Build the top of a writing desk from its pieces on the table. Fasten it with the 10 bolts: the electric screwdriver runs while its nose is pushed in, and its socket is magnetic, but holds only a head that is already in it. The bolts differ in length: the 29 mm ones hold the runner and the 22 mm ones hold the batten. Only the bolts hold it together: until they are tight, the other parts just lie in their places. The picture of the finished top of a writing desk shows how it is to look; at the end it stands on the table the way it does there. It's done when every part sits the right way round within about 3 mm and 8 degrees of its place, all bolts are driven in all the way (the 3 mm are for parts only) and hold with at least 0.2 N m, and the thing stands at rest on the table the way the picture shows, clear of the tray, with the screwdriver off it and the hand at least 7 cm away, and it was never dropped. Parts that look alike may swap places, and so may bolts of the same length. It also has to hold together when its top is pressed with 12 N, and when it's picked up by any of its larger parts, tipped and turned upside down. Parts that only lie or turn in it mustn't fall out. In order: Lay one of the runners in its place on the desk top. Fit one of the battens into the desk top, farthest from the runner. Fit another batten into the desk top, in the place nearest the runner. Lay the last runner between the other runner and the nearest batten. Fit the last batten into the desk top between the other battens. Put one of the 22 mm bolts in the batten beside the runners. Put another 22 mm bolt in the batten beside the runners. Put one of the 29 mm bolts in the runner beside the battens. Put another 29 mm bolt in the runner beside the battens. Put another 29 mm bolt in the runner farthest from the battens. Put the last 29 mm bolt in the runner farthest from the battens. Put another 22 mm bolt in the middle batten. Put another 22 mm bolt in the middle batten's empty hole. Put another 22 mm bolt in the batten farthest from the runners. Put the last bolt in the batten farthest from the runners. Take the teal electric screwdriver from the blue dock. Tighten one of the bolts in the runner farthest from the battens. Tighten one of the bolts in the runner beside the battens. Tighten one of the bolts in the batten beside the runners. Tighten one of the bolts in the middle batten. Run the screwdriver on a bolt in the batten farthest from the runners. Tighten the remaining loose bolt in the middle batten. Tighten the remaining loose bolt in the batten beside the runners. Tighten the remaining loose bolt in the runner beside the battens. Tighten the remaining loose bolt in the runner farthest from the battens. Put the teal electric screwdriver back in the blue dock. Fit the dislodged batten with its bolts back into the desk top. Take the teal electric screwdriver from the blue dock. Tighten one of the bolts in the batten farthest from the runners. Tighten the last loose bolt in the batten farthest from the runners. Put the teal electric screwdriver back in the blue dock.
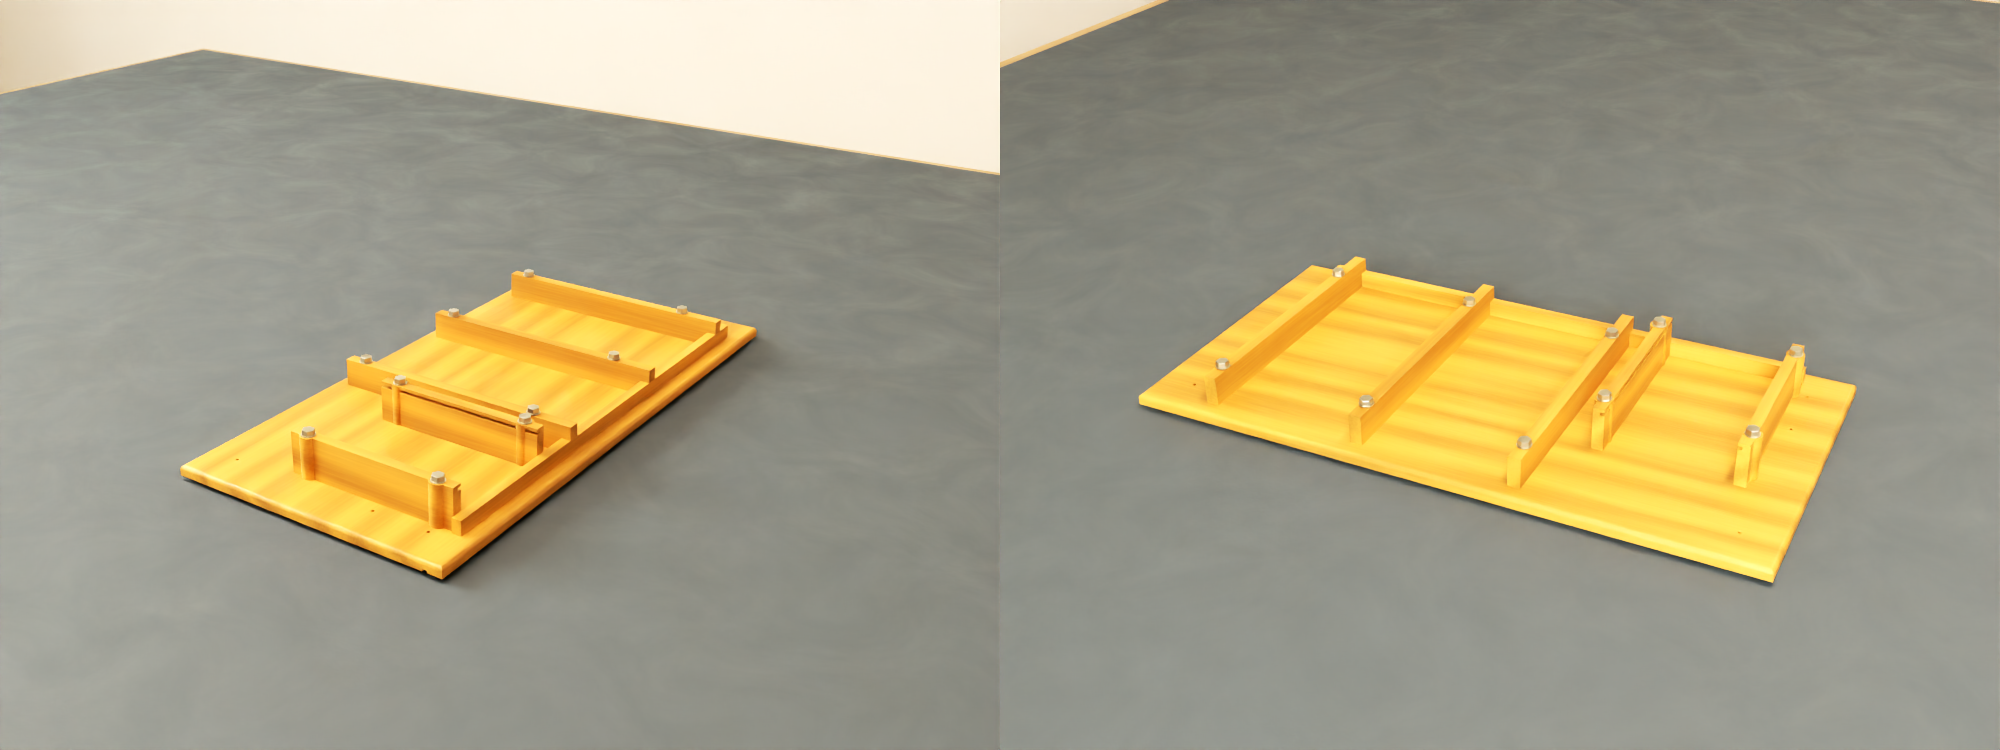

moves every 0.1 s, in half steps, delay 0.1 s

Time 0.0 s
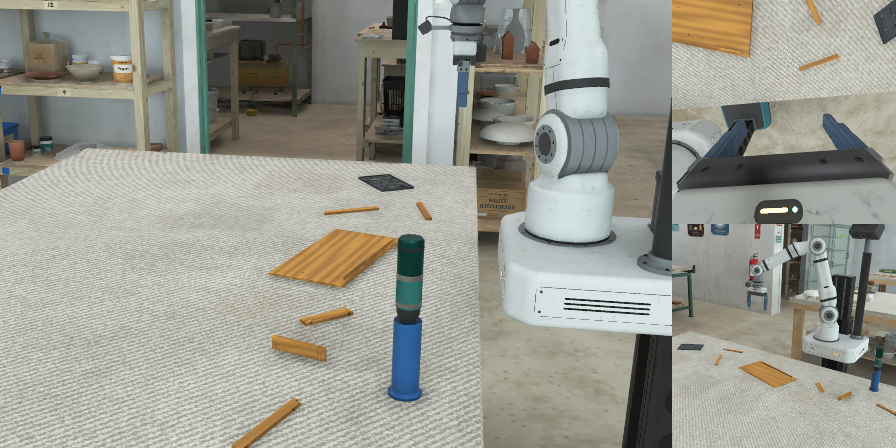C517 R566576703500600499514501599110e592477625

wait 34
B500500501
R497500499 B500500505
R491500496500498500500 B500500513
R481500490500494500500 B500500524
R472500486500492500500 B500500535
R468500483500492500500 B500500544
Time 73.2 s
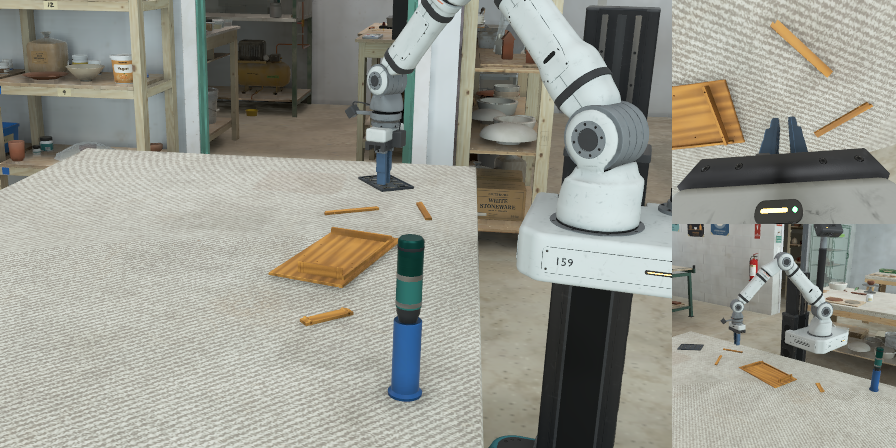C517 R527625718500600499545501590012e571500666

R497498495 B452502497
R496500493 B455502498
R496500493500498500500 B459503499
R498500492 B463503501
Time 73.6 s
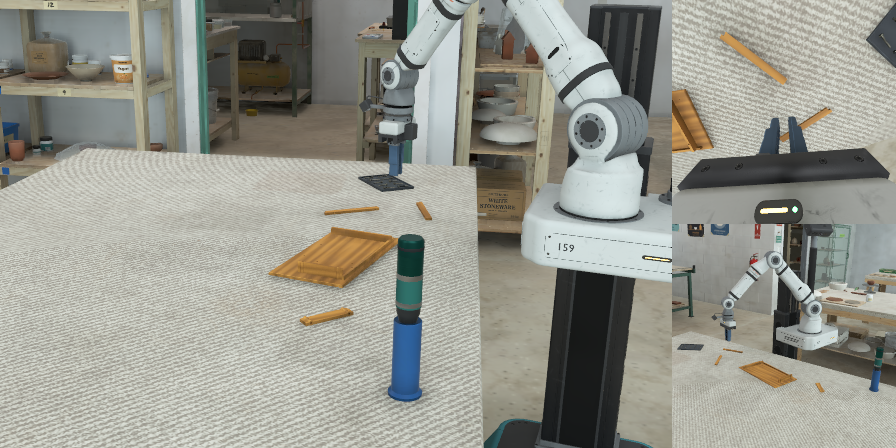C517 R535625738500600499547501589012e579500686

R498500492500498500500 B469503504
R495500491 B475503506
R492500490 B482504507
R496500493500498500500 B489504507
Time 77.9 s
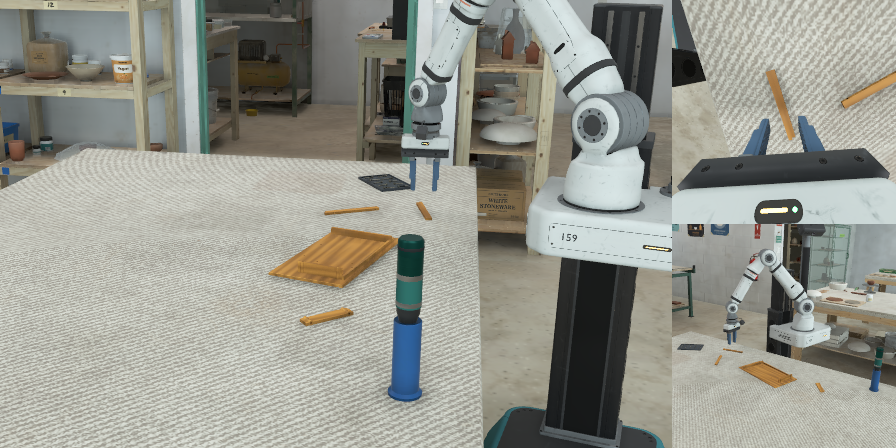C517 R554635740501600500400501503040e586498700

R507506496500476500500
R505504497500488500500
hold
hold
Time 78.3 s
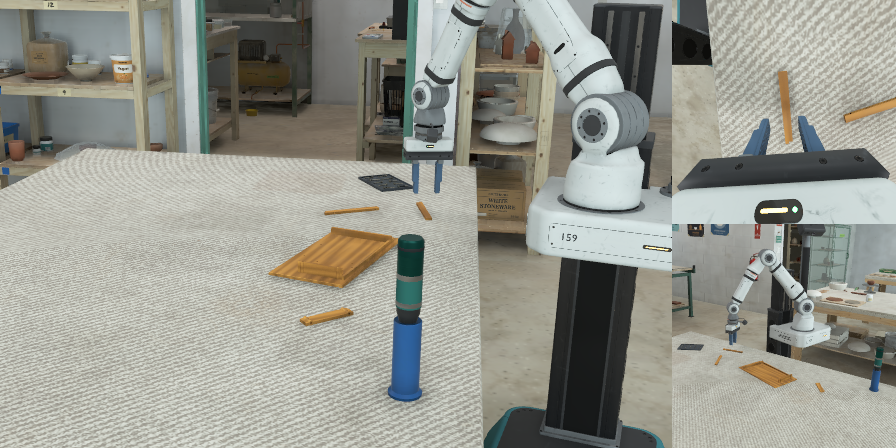C517 R555636740501600500400501492040e587498700

R498500501500500500500
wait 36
R502498499500500500496
R500504500
R499510498
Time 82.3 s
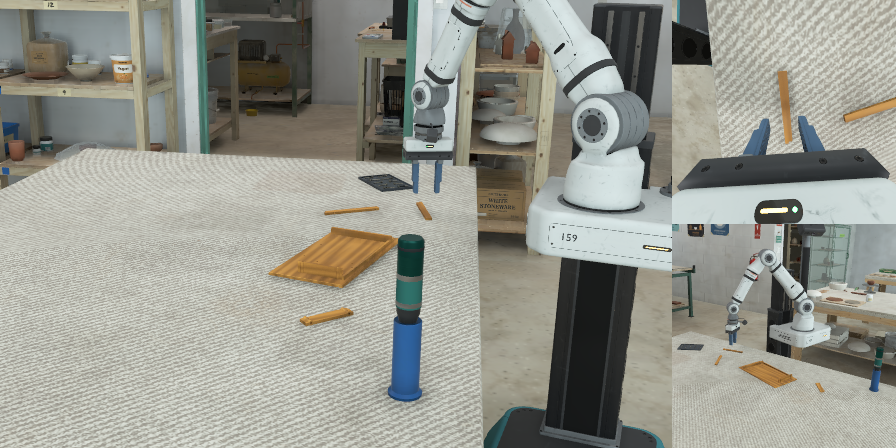C517 R555636740501600500400501492040e586498700

R497522499
R496534497
R496540497
R495538498
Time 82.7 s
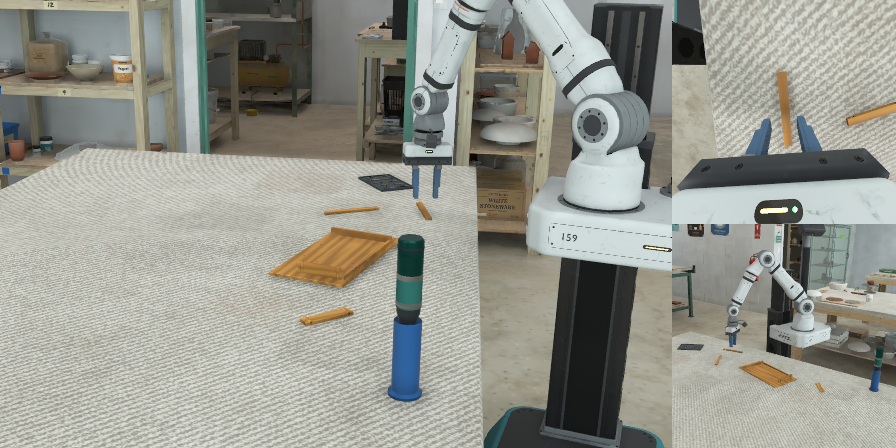C517 R555641740501600500400501492036e584501702

R496532497
R499524498
R499514498
R499506498
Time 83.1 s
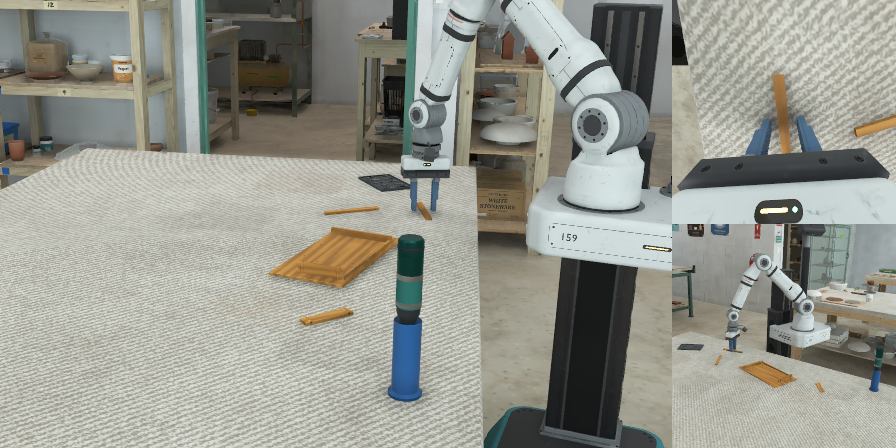C517 R554648739501600500400501492036e581505705

R499504498
R500504500500500500475
hold
hold
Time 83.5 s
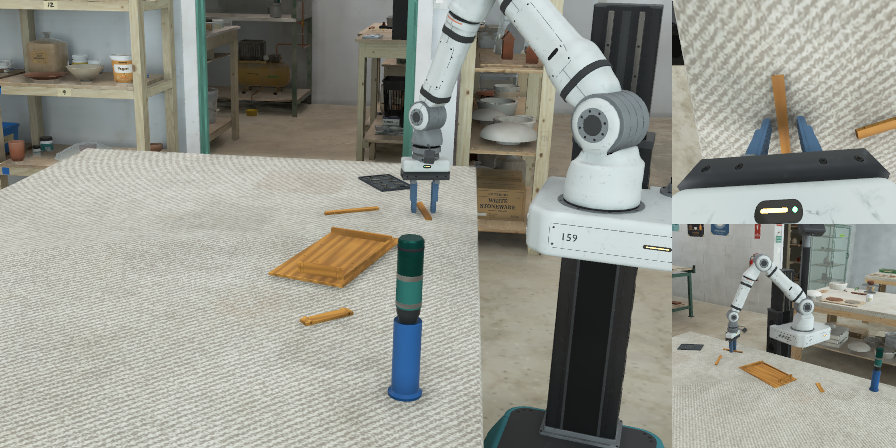C517 R554648739500600500400500492035e581506706

hold
hold
hold
hold
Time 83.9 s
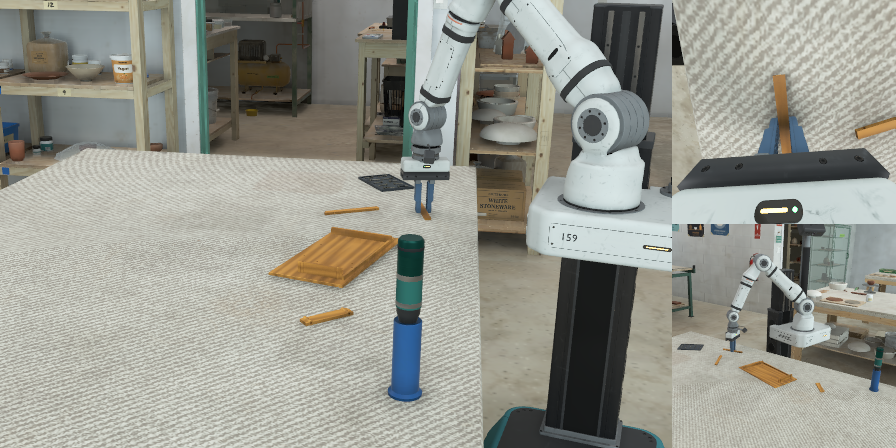C517 R554648739500600500400501492014e581506706

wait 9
R502500499
R502494499
R501484497
R498474492500502500500
R491468480499504498500
R482462460499506494500
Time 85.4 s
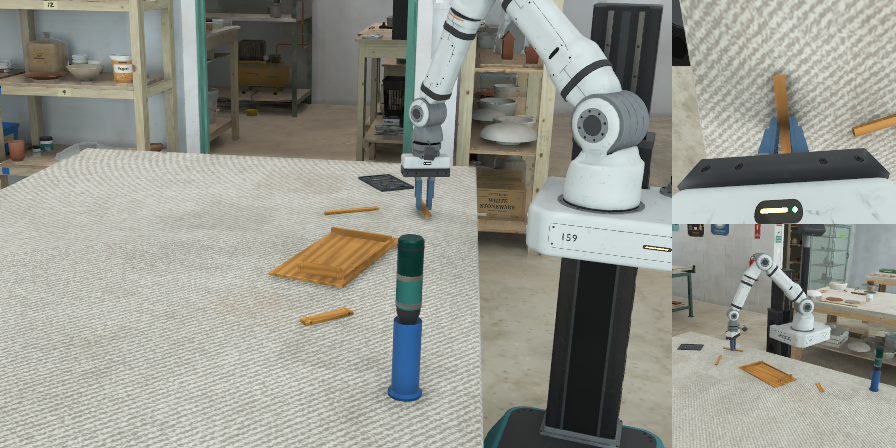C517 R553645738501600500400501493014e582503703

R474458441500508491500
R467460424500510491500
R463464413497512490500
R462470407496514489500
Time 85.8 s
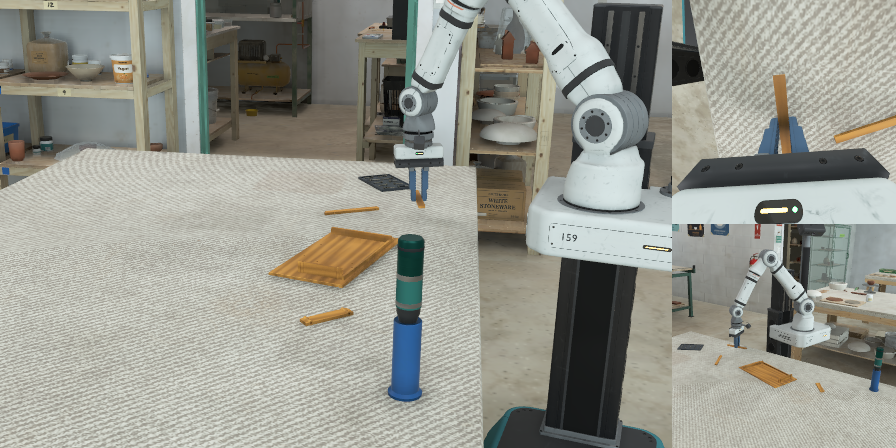C517 R549637727506600500400506498014e581498694

R464478401496514489500
R463486400498514488500
R462492398498514488500
R459496397496514489500
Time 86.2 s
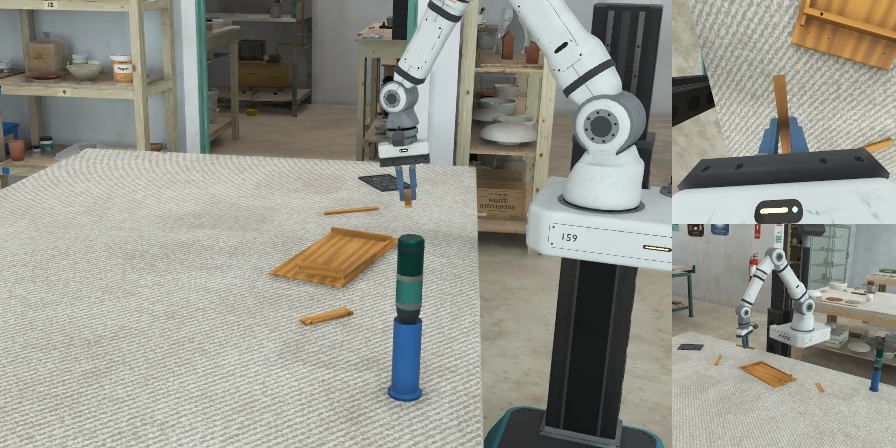C517 R540632703515599497402516510014e574495679

R459498397496514489500
R460498399496514489500
R457498398496514489500
R454500397496514489500
